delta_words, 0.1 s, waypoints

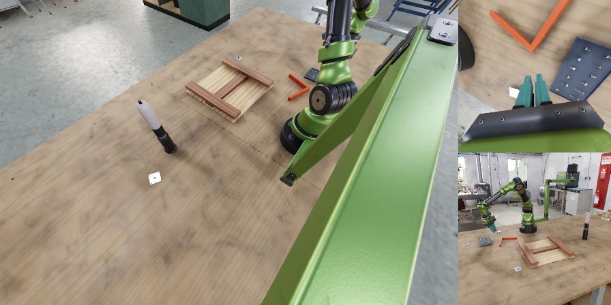R 446 450 636, -15 95 -29, 13 30 94, 10. Camera 527, 0 88 47, 100 0 0

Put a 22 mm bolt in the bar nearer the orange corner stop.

R near 4 tipnear 4 cw 9 tipright 2
